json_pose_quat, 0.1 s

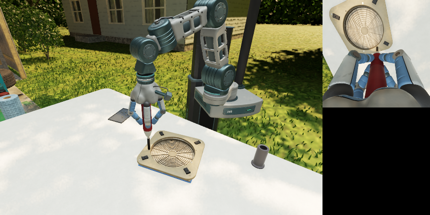R 324 -452 173, -4 1 -100, -10 -99 -1, 27, tips 0 -21 156, 23 0 156, 0 25 156, -23 0 157. Base. Camera 879 -498 523, -87 15 -47, 17 98 0
{"arm": {"position": [0.324, -0.452, 0.173], "rotation": [0.005, -0.999, 0.051, 0.020], "gripper": 0.027, "thumb": [0.000, -0.021, 0.156], "index": [0.023, 0.000, 0.156], "middle": [0.000, 0.025, 0.156], "ring": [-0.023, 0.000, 0.157]}, "base": [0.000, 0.000, 0.000]}

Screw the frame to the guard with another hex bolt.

{"arm": {"position": [0.325, -0.450, 0.174], "rotation": [0.003, -0.998, 0.051, 0.020], "gripper": 0.012, "thumb": [0.001, 0.001, 0.145], "index": [-0.015, -0.005, 0.130], "middle": [0.002, -0.009, 0.135], "ring": [0.017, -0.004, 0.128]}}
